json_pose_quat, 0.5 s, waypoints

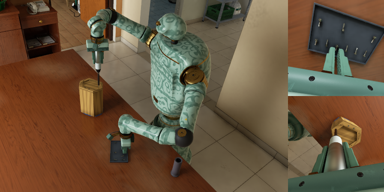R 491 -108 385, 0 0 -100, 99 -17 -1, 31. L 457 247 25, -1 0 -100, -29 -96 0, 7. Base. Camera 835 1080 1133, -38 -69 -62, -90 42 9
{"right": {"position": [0.491, -0.108, 0.385], "rotation": [0.002, -0.765, -0.644, 0.001], "gripper": 0.031}, "left": {"position": [0.457, 0.247, 0.025], "rotation": [0.000, 0.989, -0.148, -0.004], "gripper": 0.007}, "base": [0.000, 0.000, 0.000]}

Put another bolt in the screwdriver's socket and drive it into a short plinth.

{"right": {"position": [0.490, -0.108, 0.375], "gripper": 0.000}, "left": {"position": [0.455, 0.247, 0.015], "gripper": 0.009}}
